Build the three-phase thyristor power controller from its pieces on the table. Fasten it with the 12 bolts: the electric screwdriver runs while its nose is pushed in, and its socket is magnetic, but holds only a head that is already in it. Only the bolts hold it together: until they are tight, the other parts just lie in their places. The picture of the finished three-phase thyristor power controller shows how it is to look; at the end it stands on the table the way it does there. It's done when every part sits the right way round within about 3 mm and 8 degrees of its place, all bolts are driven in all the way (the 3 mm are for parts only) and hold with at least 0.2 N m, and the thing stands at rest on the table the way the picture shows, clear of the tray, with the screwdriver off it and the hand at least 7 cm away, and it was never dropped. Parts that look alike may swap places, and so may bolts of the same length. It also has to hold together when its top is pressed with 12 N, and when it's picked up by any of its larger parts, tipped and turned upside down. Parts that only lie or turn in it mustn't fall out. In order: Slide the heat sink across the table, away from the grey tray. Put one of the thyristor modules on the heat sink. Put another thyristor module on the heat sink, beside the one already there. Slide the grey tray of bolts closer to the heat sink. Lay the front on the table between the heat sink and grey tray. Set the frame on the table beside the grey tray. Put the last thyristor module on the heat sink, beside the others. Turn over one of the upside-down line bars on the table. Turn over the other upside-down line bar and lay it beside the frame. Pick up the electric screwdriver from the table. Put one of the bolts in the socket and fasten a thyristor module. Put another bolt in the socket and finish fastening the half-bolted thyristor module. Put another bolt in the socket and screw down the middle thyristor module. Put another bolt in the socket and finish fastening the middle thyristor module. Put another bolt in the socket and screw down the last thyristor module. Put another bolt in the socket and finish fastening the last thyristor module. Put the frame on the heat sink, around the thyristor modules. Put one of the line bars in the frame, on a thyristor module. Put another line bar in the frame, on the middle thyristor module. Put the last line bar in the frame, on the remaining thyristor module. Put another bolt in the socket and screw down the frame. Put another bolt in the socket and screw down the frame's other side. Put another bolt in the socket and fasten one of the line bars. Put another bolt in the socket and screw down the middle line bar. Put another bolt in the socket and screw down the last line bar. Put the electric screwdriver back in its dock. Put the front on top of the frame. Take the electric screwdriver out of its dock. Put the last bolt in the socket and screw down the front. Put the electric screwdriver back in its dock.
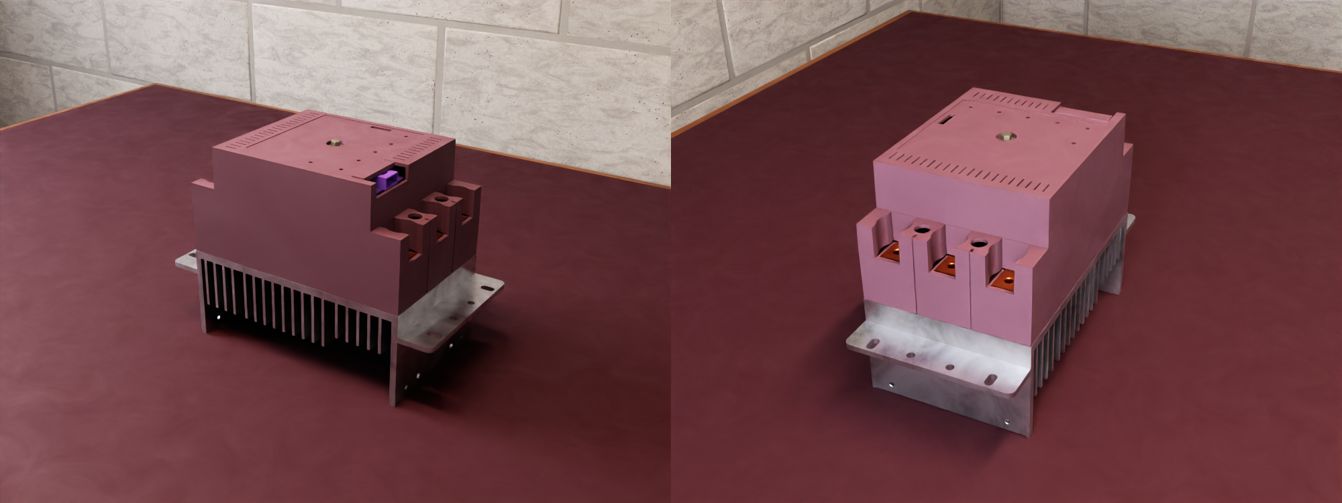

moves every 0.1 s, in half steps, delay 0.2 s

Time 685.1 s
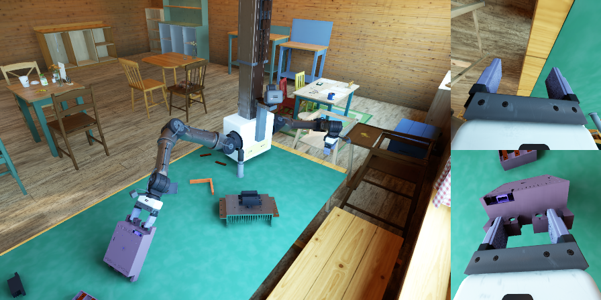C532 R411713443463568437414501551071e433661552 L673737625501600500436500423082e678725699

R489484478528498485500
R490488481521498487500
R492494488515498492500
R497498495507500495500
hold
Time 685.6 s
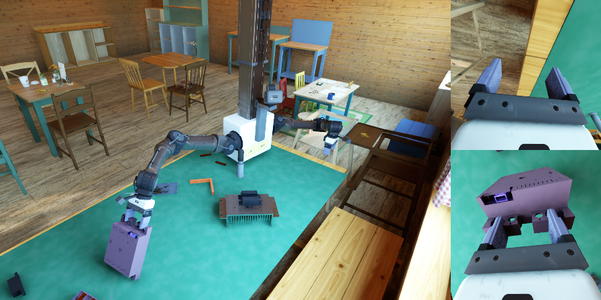C532 R408709438473585454414500551071e435672540 L673737625501600500436500423082e678725699

hold
hold
R500500500
R500500500500500500507
hold
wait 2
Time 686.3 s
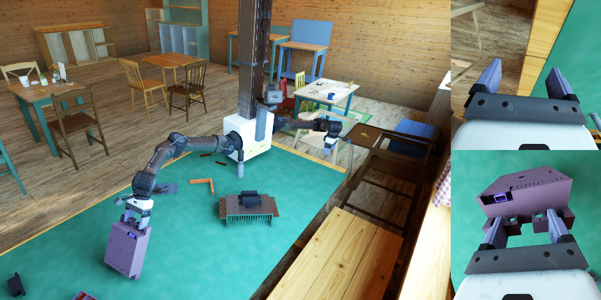C532 R408709438475587457414500551071e436674538 L673737625500600500436500423082e678725699

R501502498
R500506497
R498510496
R498514493
R498516493
R498520493
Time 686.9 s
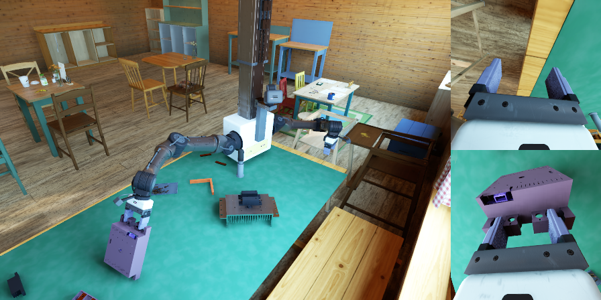C532 R408709438475587457414501551071e436674537 L673737625500600500436500423082e678725699

R496520492500498500500
R496524492
R496528492
R498522493
R498520493
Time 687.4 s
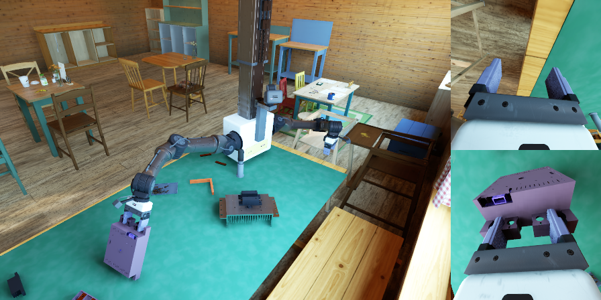C532 R407710437475587457414500550072e437675536 L673737625500600500436500423082e678725699

R498522493
R498526493
R499528494
hold
hold
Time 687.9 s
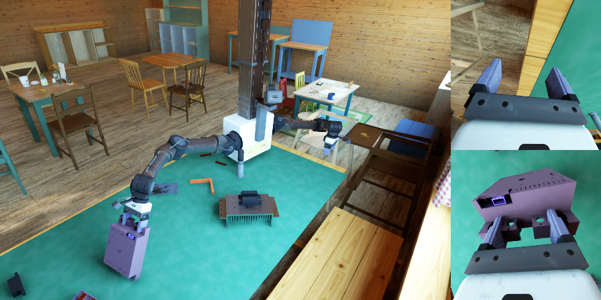C532 R406711436475587457414500550072e437676535 L673737625500600500436500423082e678725699

hold
R501528498501500498490
R501528498
hold
hold
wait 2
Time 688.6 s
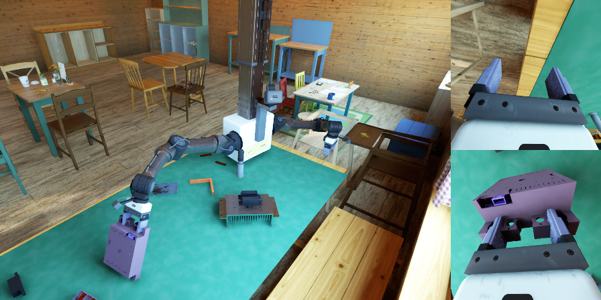C532 R406711435475586456414500550072e437676535 L673737625500600500436500423082e678725699

hold
R503524500
R504522501
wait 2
R503520500
hold
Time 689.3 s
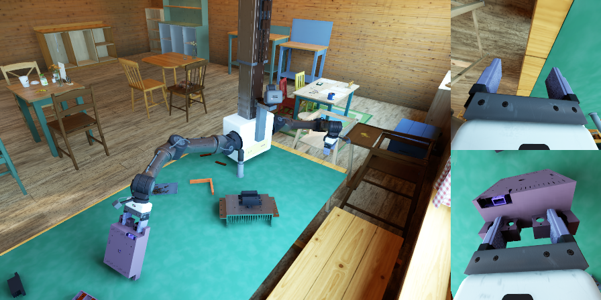C532 R406711436474586456414500550071e437676535 L673737625500600500436500423082e678725699

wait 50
R503518503
R508506509
R513490519
R518470528
R516454531e496460530
R514448530
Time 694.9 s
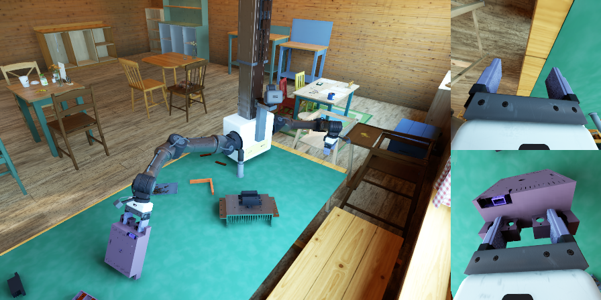C532 R408711437475587457414500550071e436675537 L673737625500600500436500423082e678725699

R517448532
R517456530
R512468523
R505482512
hold
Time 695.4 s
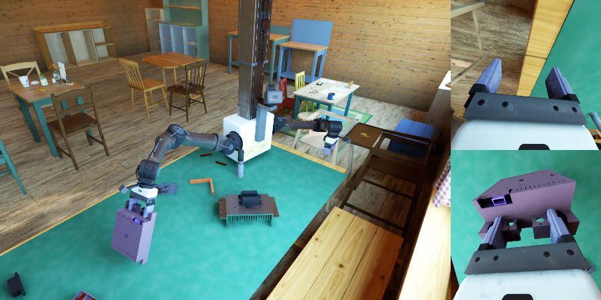C532 R412700445476587458414500550071e434665546 L673737625500600500436500423082e678726699

hold
hold
hold
hold
hold
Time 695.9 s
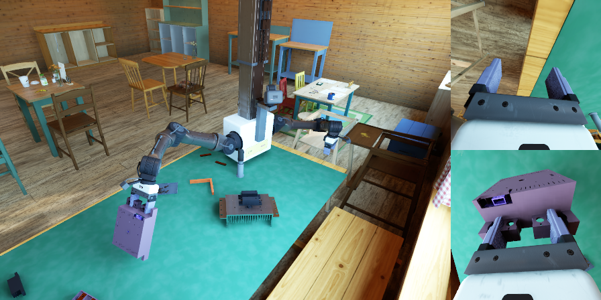C532 R413697447476587458414500550071e434664548 L673737625501600500436500423082e678726699

hold
R500492500e500486503 L500494500e499490502
R500480500e500474503 L500482500e499478502
R500464500e500462503 L500468500e499464502
R500452497e499454502 L498456499e500454500
R500440497e499442502 L500444497e500444500
R498434499e499434502 L500438497e500436500
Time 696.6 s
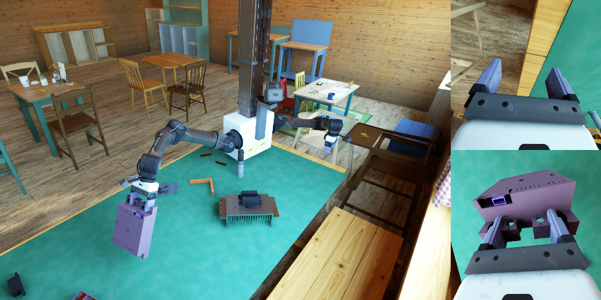C532 R413694447476587458414500550071e434660548 L673734626501600500436500423082e678722699

R500432500499500502500e496428502 L500434500e499432502
R500432500e492426501 L500432500e497432500
R498432499e489424501 L500434500e496434499
R500436497e484426500 L498440499e494440501
R500446497e482432500 L498450499e493448502
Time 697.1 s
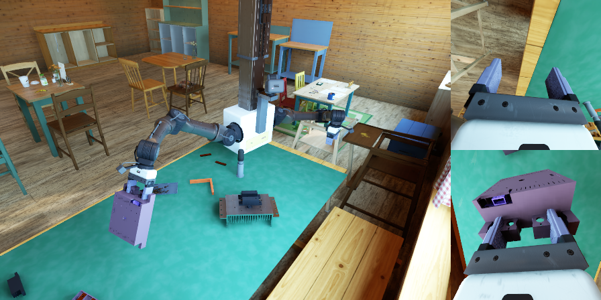C532 R413677448475587457413500550071e436645548 L673717625501600500436500423082e678705699

R500460497e479442501 L500462500e492460501
R498474499e477456502 L500476500e492474501
Re479474501
Le496498499
hold
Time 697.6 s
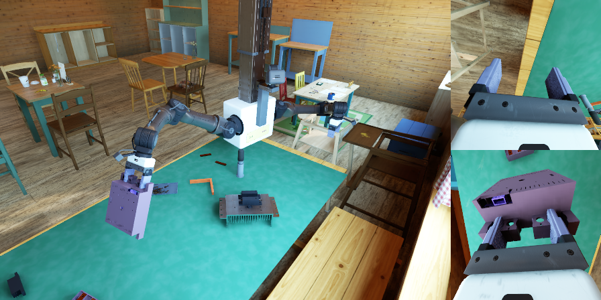C532 R413665447475587457414500550071e436632548 L673705625500600500436500423082e678693699

hold
hold
hold
B497499495
B487498481
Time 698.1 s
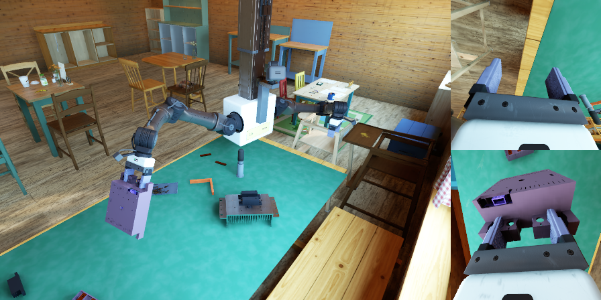C532 R413665447475587458414500550071e434631548 L673704625501600500436500423082e678693699

B475496462
R492496504 B465494448
B463492444
B467491450
B478493466
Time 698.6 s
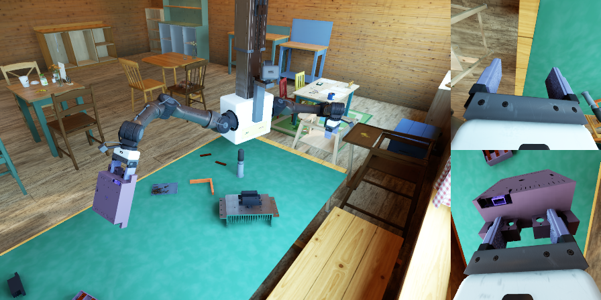C532 R395665461473587459417500556071e419631564 L667704620501600500431500428082e676693692

B491497485
hold
hold
hold
hold
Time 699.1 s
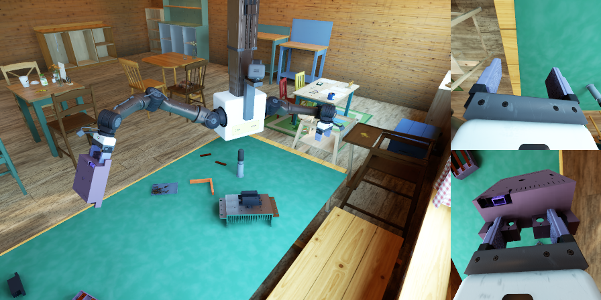C532 R362664489468587463425500566071e403631583 L652704612500600500422500437082e672693683

hold
hold
hold
hold
hold
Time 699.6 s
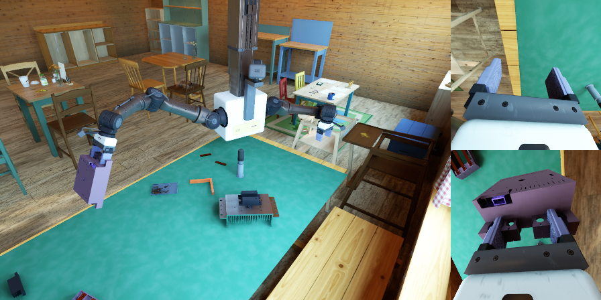C532 R363664488468587463425500566071e403631582 L653704611500600500422500437082e672693683

hold
hold
hold
hold
hold
